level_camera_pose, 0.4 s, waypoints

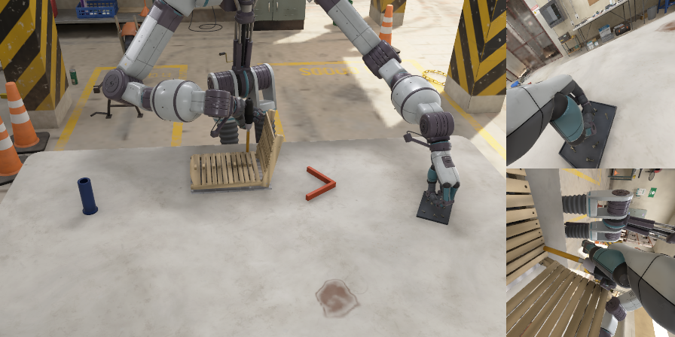R 51 811 1557, 88 47 10, -18 11 98, 0, tips 84 118 98, 32 61 102, 7 50 88. L 579 937 1242, -9 99 -8, -31 5 95, 0, tips 24 -50 133, 28 -66 135, 9 -54 84. Base. Camera 966, 0 54 84, 100 0 0
R513703639588547510482511598000t500500500i500500500m500500500 L645734560491599492469505595000t500500500i500500500m500500500 B500500500

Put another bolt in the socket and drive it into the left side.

R513703639588546510483511598000i500500496m500502495 Lt500498498i500502499
